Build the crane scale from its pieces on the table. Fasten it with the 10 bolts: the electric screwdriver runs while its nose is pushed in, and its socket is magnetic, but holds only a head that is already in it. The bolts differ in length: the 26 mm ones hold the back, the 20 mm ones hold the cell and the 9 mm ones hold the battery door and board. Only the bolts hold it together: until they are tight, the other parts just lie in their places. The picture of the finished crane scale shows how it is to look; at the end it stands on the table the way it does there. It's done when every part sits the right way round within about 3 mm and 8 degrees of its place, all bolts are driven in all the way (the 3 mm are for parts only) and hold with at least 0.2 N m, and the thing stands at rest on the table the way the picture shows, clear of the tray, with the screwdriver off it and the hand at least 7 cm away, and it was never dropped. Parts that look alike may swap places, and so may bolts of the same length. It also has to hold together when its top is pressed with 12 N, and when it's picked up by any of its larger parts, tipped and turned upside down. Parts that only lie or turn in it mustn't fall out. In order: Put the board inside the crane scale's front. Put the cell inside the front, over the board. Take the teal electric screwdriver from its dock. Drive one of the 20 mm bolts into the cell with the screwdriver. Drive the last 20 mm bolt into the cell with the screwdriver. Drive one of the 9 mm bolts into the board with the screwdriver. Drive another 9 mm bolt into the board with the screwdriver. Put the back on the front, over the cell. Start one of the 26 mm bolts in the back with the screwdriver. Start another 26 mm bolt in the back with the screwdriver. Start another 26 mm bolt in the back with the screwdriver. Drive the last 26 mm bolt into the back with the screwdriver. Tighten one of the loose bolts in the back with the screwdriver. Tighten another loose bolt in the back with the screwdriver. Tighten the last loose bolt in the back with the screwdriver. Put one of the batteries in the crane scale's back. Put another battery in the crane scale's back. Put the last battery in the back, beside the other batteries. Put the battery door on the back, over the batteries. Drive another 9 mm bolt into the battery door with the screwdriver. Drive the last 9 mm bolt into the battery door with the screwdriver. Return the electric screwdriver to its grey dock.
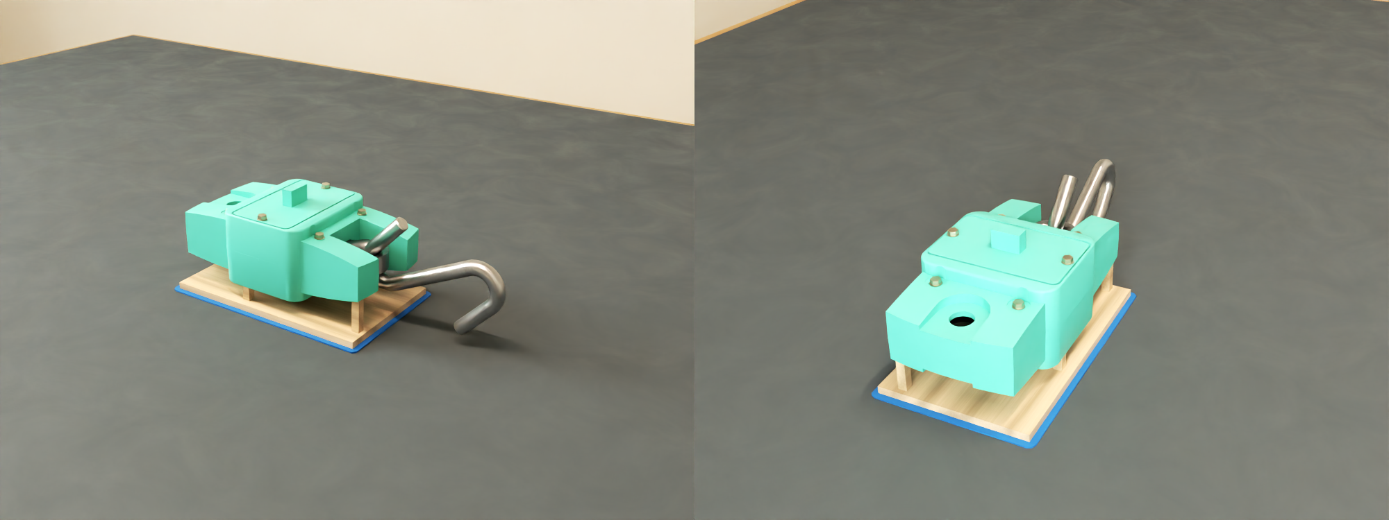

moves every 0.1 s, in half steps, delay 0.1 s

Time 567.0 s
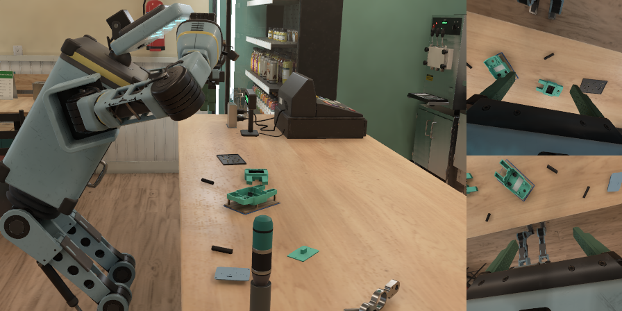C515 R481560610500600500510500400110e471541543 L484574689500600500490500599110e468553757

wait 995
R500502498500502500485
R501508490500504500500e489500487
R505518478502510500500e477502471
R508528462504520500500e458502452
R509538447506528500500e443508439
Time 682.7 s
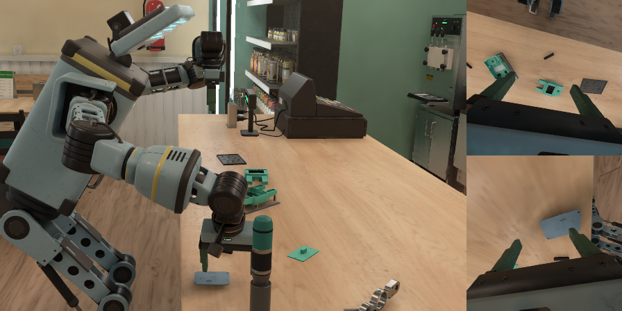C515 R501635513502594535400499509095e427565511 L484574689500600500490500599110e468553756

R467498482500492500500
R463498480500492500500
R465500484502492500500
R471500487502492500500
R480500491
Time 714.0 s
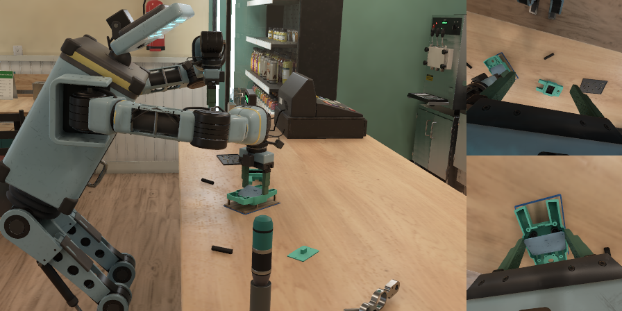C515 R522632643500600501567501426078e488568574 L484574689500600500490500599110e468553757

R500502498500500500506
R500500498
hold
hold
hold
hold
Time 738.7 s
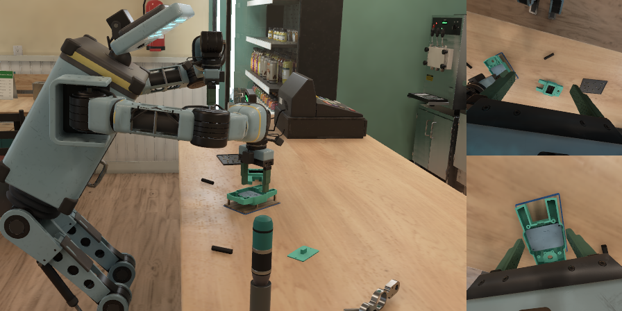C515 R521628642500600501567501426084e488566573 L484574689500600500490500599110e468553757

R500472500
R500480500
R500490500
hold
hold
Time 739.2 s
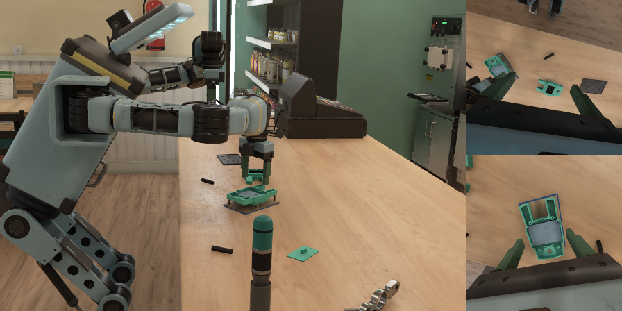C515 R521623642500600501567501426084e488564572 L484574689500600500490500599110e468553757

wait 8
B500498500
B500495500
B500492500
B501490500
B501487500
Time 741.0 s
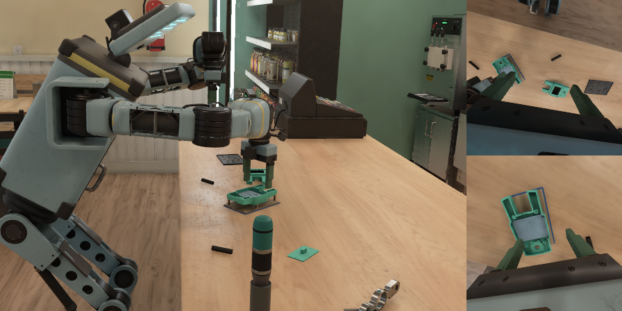C515 R523623632500600501567501426084e489564562 L486574679500600500490500599110e469553746

B501475500
R500500500 B501473500
B501471499
B501469499
B502468500
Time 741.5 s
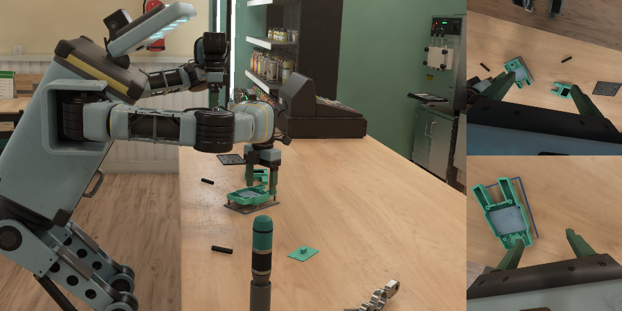C515 R525623617500600501567501426084e491564548 L488574664500600500490500599110e471553732

B502467500
B501466500
B501464499
B501463499
B502462499
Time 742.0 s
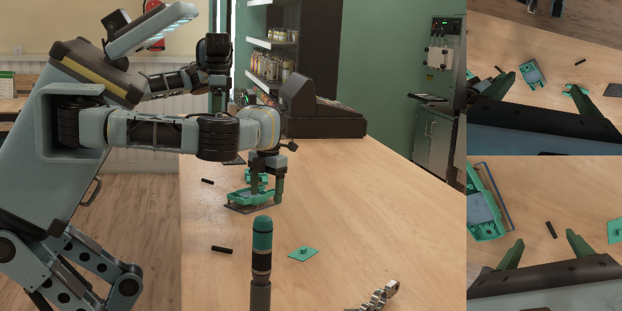C515 R527623599500600501567501426084e493564529 L490574646500600500490501600110e474553713

B502462500
B502461500
B501461500
B501461499
B501460499
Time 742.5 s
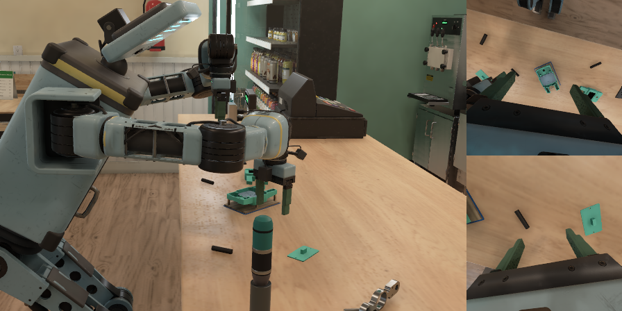C515 R530623577500600501567501425084e496564508 L494574624500600500490500600110e477553692

B502460499
B502461500
B502461500
B501462500
B501463499
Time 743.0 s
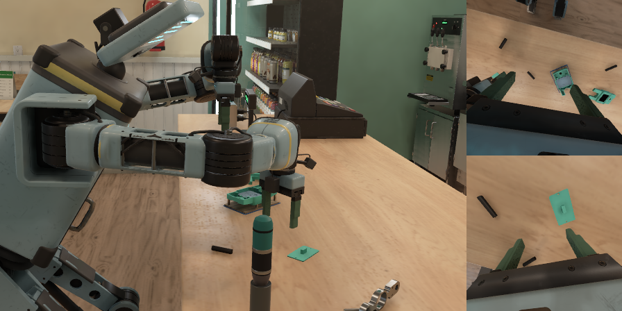C515 R533623555500600501566501425084e499564486 L497574602500600500491500600110e480553670

B501463499
B502464499
B502465500
B501466500
B501468500
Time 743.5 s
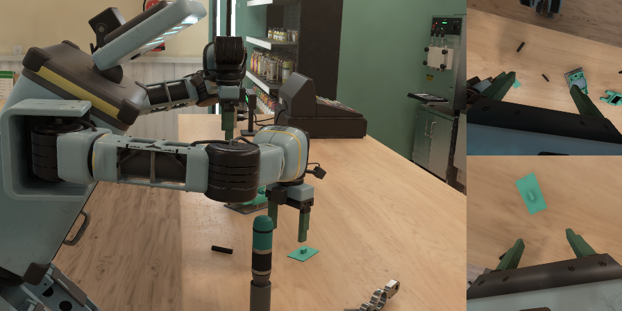C515 R536623535500600501566501425084e501564465 L499574582500600500491500600110e483553650

B501470499
B501471499
B501473500
B501475500
B501477500
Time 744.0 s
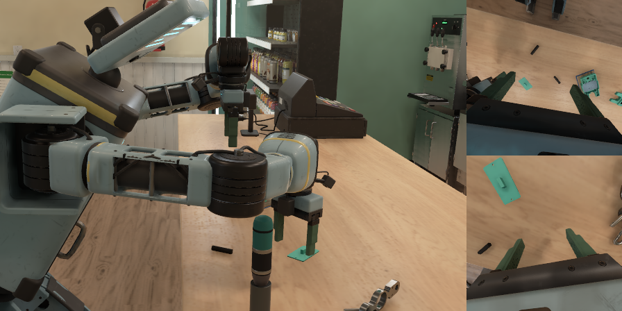C515 R538623518500600501566501425084e503564449 L501574565500600500491500600110e485553633

B501479500
B501481500
B501483499
B501485499
B500487500
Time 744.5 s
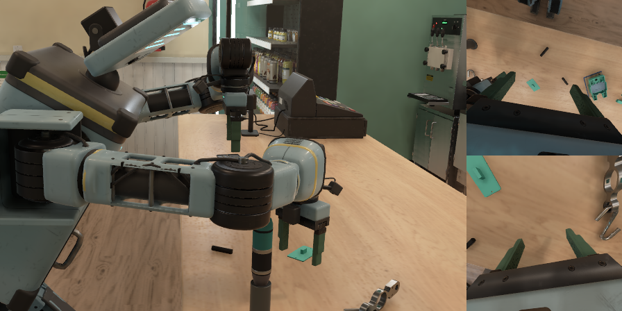C515 R539623507500600501566501425084e505564437 L503574554500600500491500600110e487553622

B500490500
B500492500
B500495500
hold
hold
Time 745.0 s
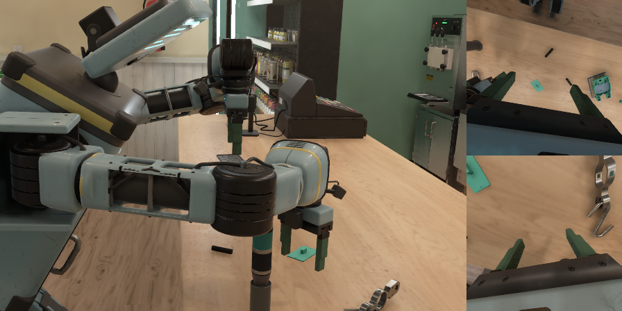C515 R540623501500600501566501425084e505564432 L504574548500600500491500600110e488553616

hold
hold
hold
hold
hold
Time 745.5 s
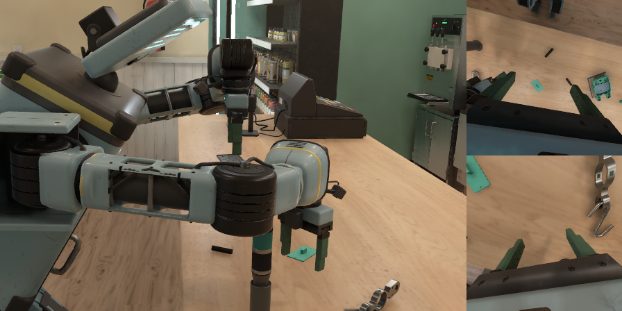C515 R540623501500600501566501425084e505564432 L503574549500600500491500600110e488553616

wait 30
R502500500500504500460
R504500498500510500460
R508500494502522498460
R513500489504540498500
R519500487506556498500
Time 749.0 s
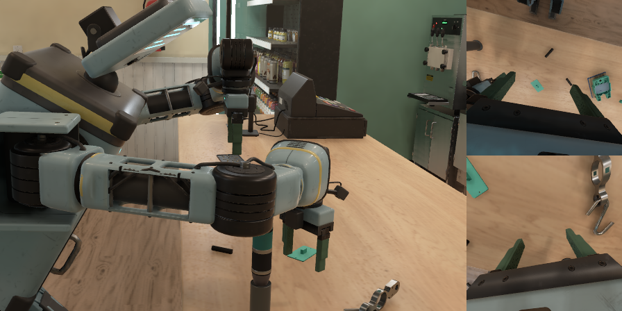C515 R541623501501600501559501419084e505564432 L503574549500600500491500600110e488553616

R523500483508568497460
R527498480510578497469
R531498482510582497500
R533498482510582499500
R531498480512582499500
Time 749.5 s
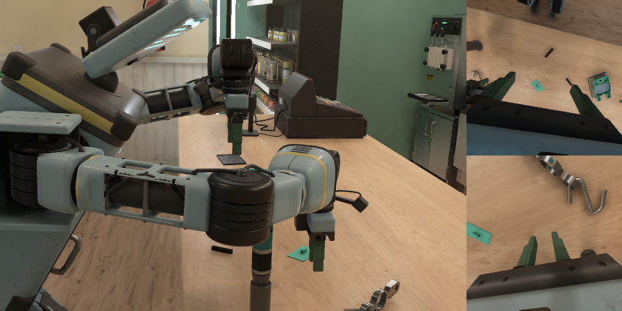C515 R548623496506600507497507400030e504565427 L503574549500600500491500600110e488553616

R531500478514582501500
R533502478516582501500e493502482
R533502478516582503500
R531502480516580505500
R529504480516580505500
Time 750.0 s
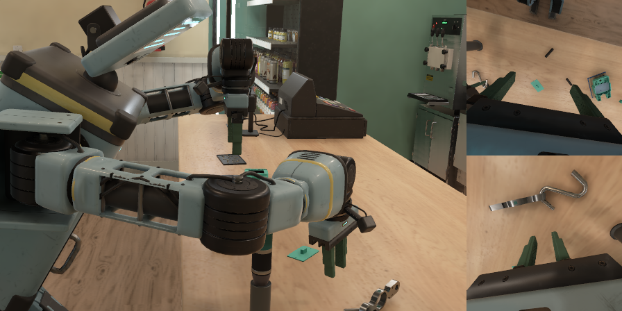C515 R556623490512598513427518434030e502567423 L503574549500600500491500600110e487552616

R529502482518580505500
R529502482520580507500
R527508482521580509500
R525514482521580511500
R525518484523580511500
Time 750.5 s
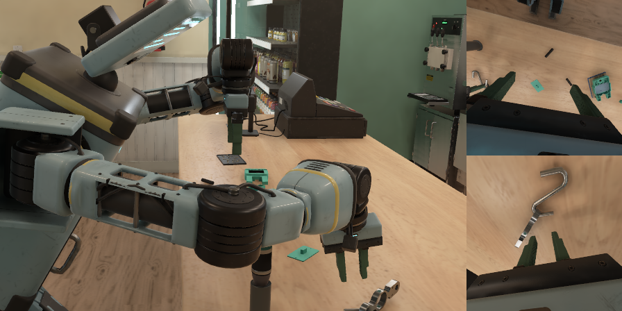C515 R564624485518596519402517506030e500570420 L503574549500600500491500600110e487552616

R521518489523574509500e495510490
R516518493519562509500
R512512495514548507500
R508508495510530505500
R504506496506516502500
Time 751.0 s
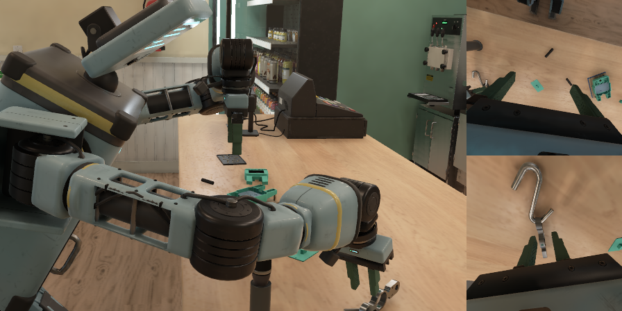C515 R569629482523594524425502566030e499573418 L503574549500600500491500600110e488553616

hold
R498500500500502500500
hold
R500500500
hold
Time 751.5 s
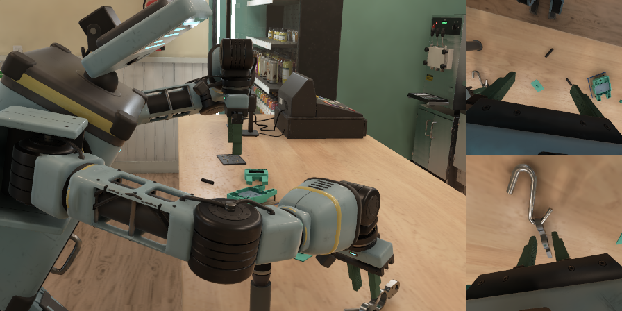C515 R570629482524594524430499571030e499574417 L503574549500600500491500600110e488553616

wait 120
R502502500
R502504502
R504510502500498500500
R506514500
R508516499498498500500
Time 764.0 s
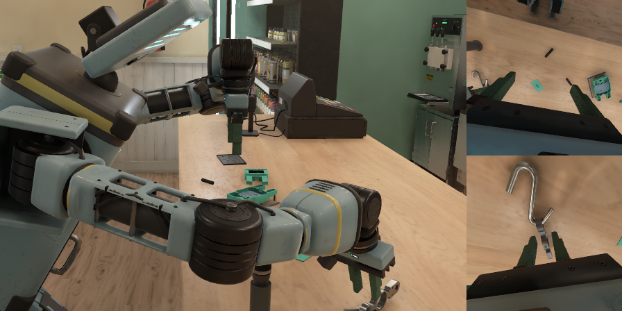C515 R571631482524594525429499571030e499575418 L503574549500600500491500600110e488553616

R508518501
R508522503
R508524503
R508524503
R506522504
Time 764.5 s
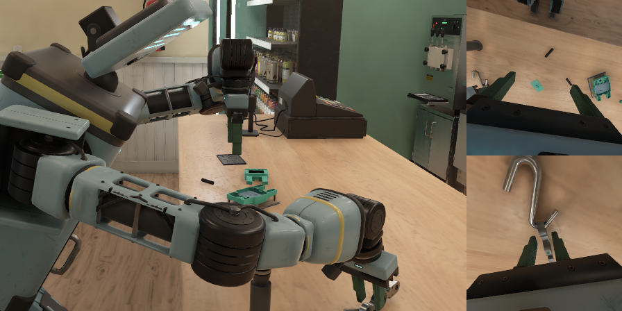C515 R573637483523594524429500570030e500577421 L503574549500600500491500600110e488553616

R504516502
R502508500
R500504500
hold
hold
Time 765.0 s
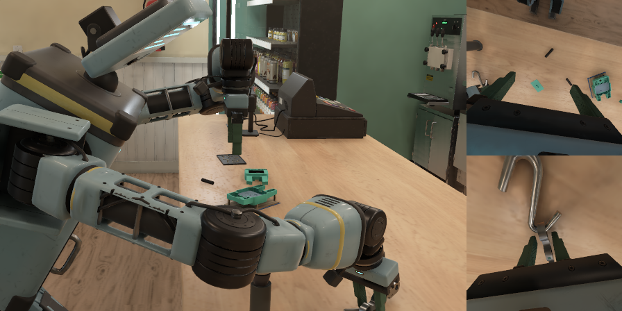C515 R574640483524594524429500570030e500579423 L503574549500600500491500600110e488553616

R500500500500500500470
hold
hold
hold
hold
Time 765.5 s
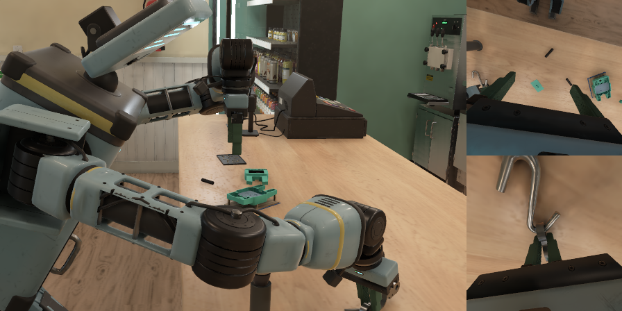C515 R573640483523594524429500570012e500579423 L503574549500600500491500600110e488553616

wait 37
R500496500 L502502498498500500460
R500490500 L510506497494498498460e495502508
R500480500e502488496 L522514493486496499460e489500519
R498464504 L535522484474494498461e484500531
R490458507502502502500 L551532479464490498500e482518535
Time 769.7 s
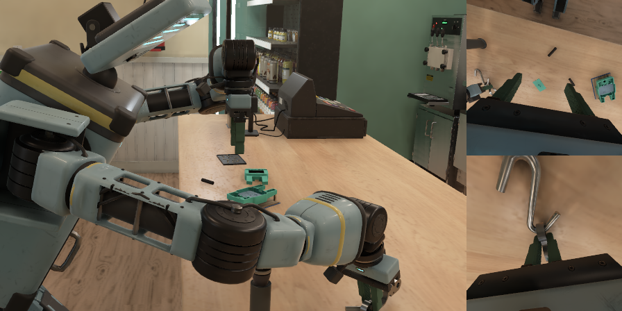C515 R574637483524594524429500570012e500577423 L506575548501600494490506599079e486552618

R487438521506506504500 L566530474452488497500
R472444538511512511500 L576540473444486500500
R460448557515520517500 L581546475442486500500
R450444571519526521500 L583544475442486502500
R441444576521528523500 L583538475440488502500
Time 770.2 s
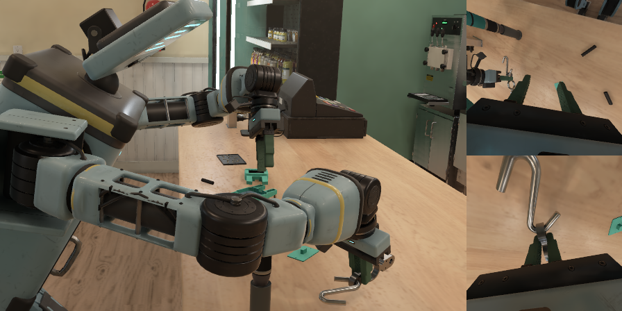C515 R566623493517594530439487578012e502573423 L526587540505585447478552582054e481571627

R439442576520528525500 L577534477444490504500
R441440574518528527500 L563532478454490503500
R440440572518528527500 L549526479464492502500
R438444570518528529500 L531516486474496502500
R440448566516524529500e505486520 L516508493484498501500
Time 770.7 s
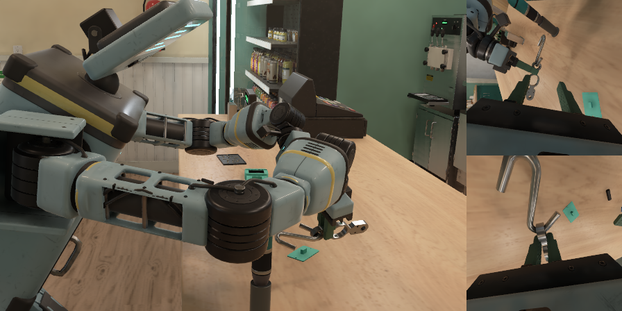C515 R551609511506591542465463586012e503570426 L543595535508557418470579553054e480586624

R447454555512520523500 L506504498
R457462545509516517500
R472478530507512514500
R485484517505506508500
hold
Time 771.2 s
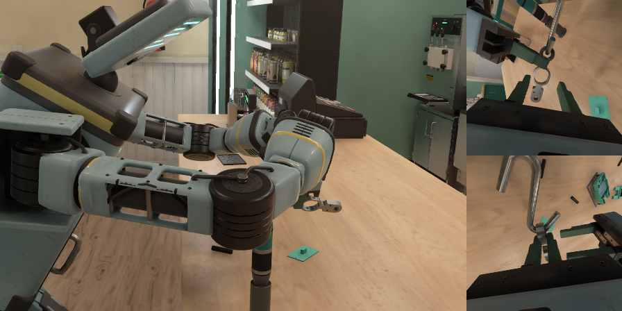C515 R538599525496586550491449586012e505567431 L545596534508551415469583547054e479589622

hold
R500498500
hold
hold
hold
hold
hold
hold
hold
hold
hold
hold
hold
hold
hold
hold
hold
hold
hold
hold
hold
R500498500
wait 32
L500500498
L502500496
L504500494
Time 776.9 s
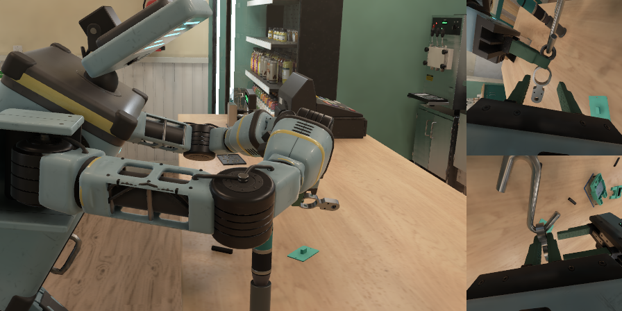C515 R538598526495586551492449586012e505567432 L545596534508552415469583547054e479589622

L503502492
L503504488
L503504484500502500500
L503506484
L503508484
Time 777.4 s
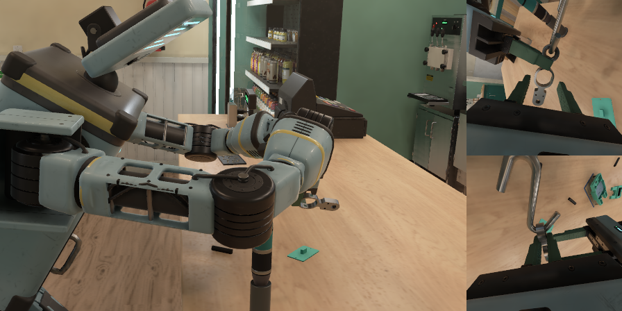C515 R538598526495586551492449586012e505567432 L546597531508551415470583547054e480589620

L501508484
L501508486
L501506490
L500504494
hold
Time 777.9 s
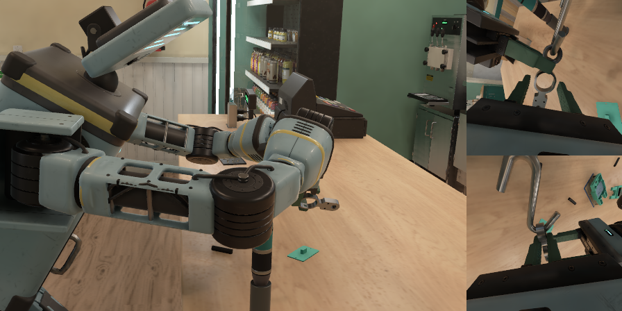C515 R538598526495586551492449586012e505567432 L547599527507552415470583547054e482590617

hold
L500500500500500500460
L500500500500500500460
L500500500500500500460
L500498500500500500490
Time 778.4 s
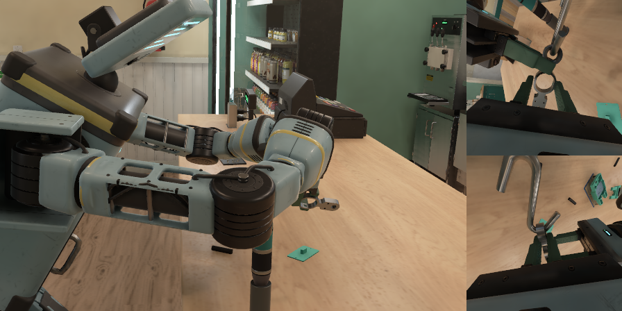C515 R538598526495586551492449586012e505567432 L546599527507552415470583547040e482590617

L500498500500500500490
R500500500 L500498498500500500490
R500500500
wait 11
R500500502500500500514
hold
L500500500
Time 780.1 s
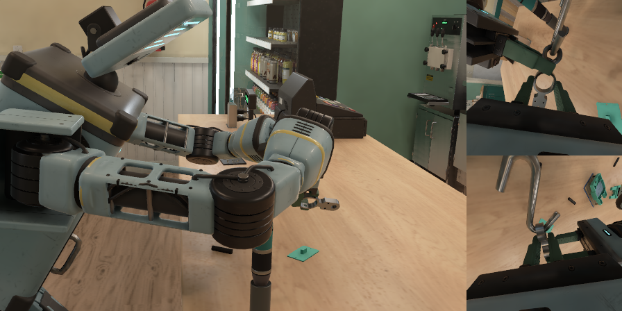C515 R538598526495586551492449585023e505567431 L546599527507552415470583548040e482590617

hold
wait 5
R498500498
R498498498
R499486492
R503470482
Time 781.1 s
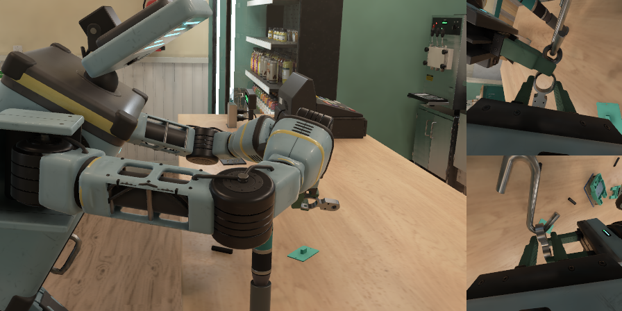C515 R537598526495586551492449585026e505567431 L547599527507552415470583548040e482590617

R504458474 L498498502500500498500
R502452470 L498498506502502496500
R498458474 L496500526507510488500
R497472482 L491500551514518475500
R499484490 L485502577520528463500
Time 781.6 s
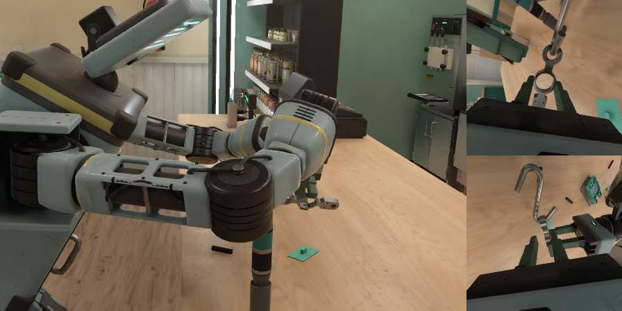C515 R538587519495586551492449585026e504562427 L546599529507554416476583551040e481590618

L478504596525538454500
L475506608529544450500
L471506612531548450500
L473506614531550454500
L477502612529552456500e469470546
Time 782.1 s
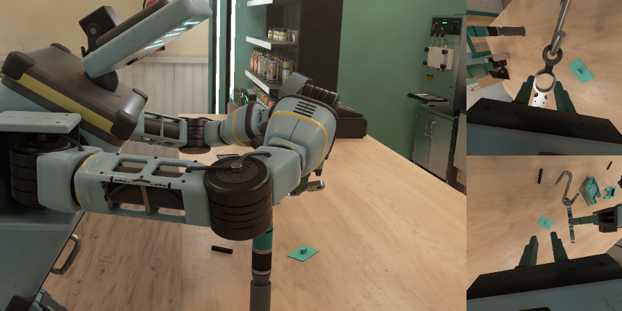C515 R538585518495586551492449585026e504562426 L540601555506571429532566568040e473585632

L479498610530556460500
L479498610530558462500
L477500608530560464500
L475502608530560466500
L473500610528562470500
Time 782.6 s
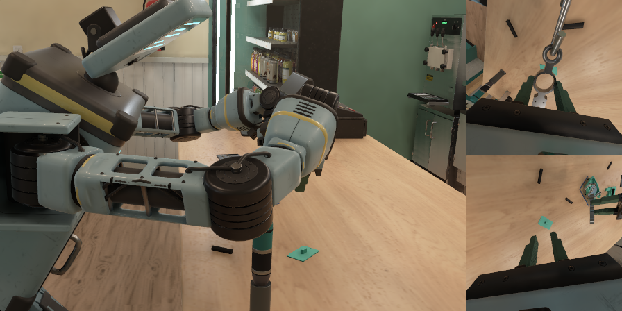C515 R538585518495586551492449585026e504562427 L534602585504586449584525549040e464579642

L473498612528564474500e466474528
L475500612529566478500
L477504610529568482500
L479518604529568484500
L480534597529568486500
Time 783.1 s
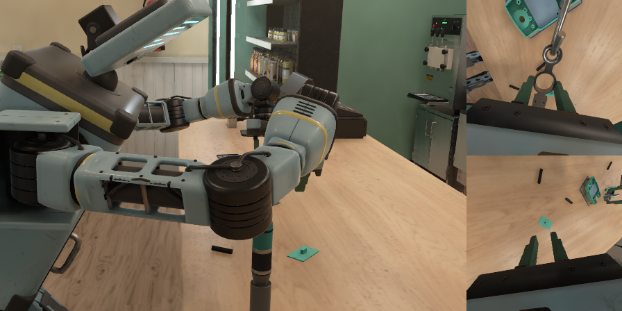C515 R538585518495586551492449585026e504561426 L527602615501596472600496491040e455574650

L482554587527568490500
L485568579526566494500
L490570561522554497500
L493564543516540499500
L494554524510524499500e490504505
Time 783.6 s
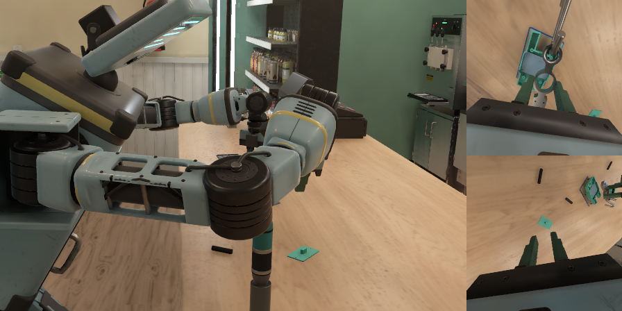C515 R538585518495586551492449585026e504561426 L522617638500600496576497435040e447575654

L497542510504510500500
L500528502502502500500
L500518500
L500508500
hold
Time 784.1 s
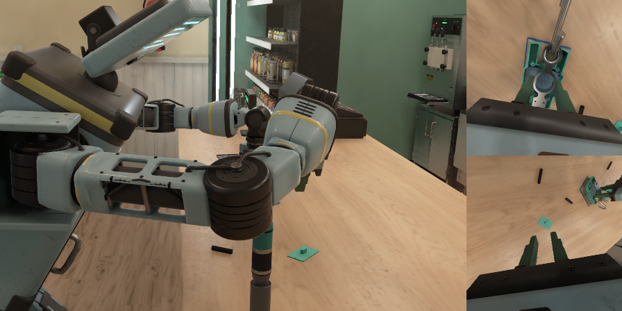C515 R538585518495586551492449585026e504562427 L521629642499600500568501426040e446577654

hold
hold
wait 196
L496502498
L494506496
L492510497502500498500
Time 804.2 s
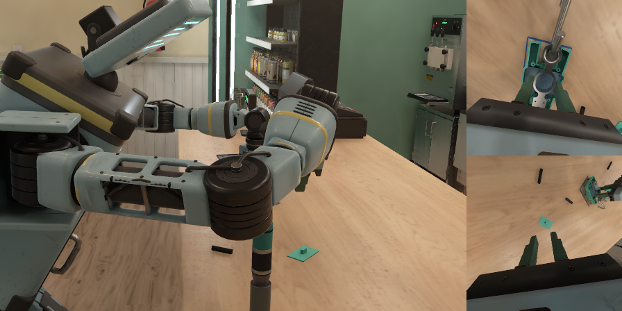C515 R538585518495586551492449585026e504562427 L521630641499600500568501426040e445577654

L492514495
L494512496
L496508498
L496508498
hold
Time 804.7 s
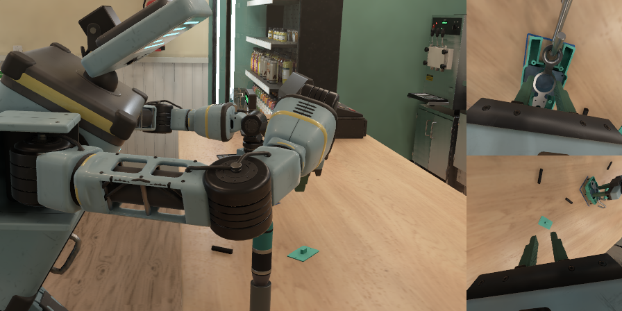C515 R538585518495586551492449585026e504562427 L520632641501600501568500426040e444578655

L498506498
hold
hold
hold
hold
hold
hold
hold
hold
hold
hold
hold
hold
hold
L498506500
hold
hold
L500506500
hold
hold
hold
hold
L498506498
hold
hold
hold
hold
hold
hold
hold
hold
hold
hold
hold
hold
hold
hold
L498506500
L496506500
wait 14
L496506504
hold
hold
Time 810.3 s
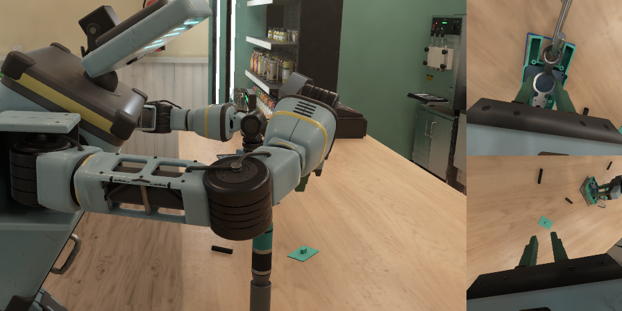C515 R538585518495586551492449585026e504562427 L519632640501600501568500426040e443578655

hold
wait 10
L496504502502500502514
L496504502502500502510
hold
hold
